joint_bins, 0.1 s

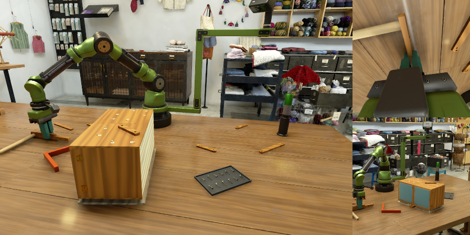R joints 33 49 -27 82 3 66 11, 308 -387 24, -5 1 -100, -100 6 5, 10. Camera 1021 324 400, -93 -19 -33, -21 98 1

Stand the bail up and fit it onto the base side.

125 121 127 135 126 128 128 1
